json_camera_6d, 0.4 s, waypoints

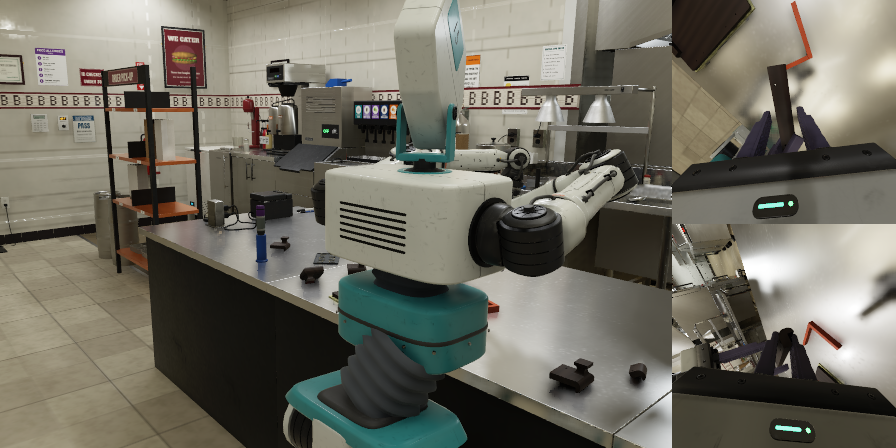R 437 99 1488, 48 35 81, -63 78 3, 21. L 427 79 1538, -20 97 10, 98 19 12, 48. Base. Camera 588, 0 -98 -20
{"right": {"position": [0.437, 0.099, 1.488], "rotation": [0.614, 0.523, -0.591, -0.630, 0.776, 0.032], "gripper": 0.021}, "left": {"position": [0.427, 0.079, 1.538], "rotation": [-0.095, -0.122, 0.988, 0.976, 0.186, 0.117], "gripper": 0.048}, "base": [0.000, 0.000, 0.000]}

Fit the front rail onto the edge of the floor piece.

{"right": {"position": [0.437, 0.099, 1.490], "rotation": [0.614, 0.524, -0.591, -0.631, 0.775, 0.032], "gripper": 0.000}, "left": {"position": [0.427, 0.079, 1.539], "rotation": [-0.096, -0.124, 0.988, 0.978, 0.175, 0.117], "gripper": 0.038}, "base": [0.000, 0.000, 0.000]}
